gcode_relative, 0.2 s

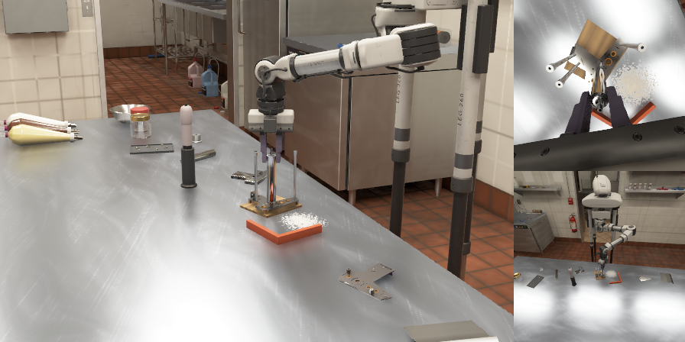R 640 67 148, -1 -2 -100, -90 43 0, 24. Base. Camera 1271 1648 648, -33 -89 -30, -94 35 -1

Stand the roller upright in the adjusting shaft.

G91 G1 X-0.1 Y0.5 Z-1.0 A0.0 B0.0 C8.5 S14.0
